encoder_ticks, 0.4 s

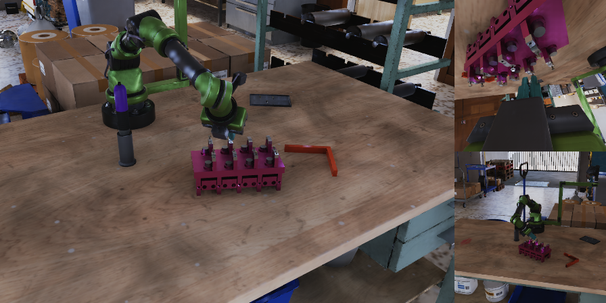R joints 9 58 15 50 -29 130 6, 474 77 138, -48 48 -73, -76 -65 7, 6. Camera 1270 -463 631, -72 49 -49, 55 84 2
2153,2703,2221,2620,1717,3525,2120,6

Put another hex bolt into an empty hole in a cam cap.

2153,2711,2219,2627,1729,3503,2126,0
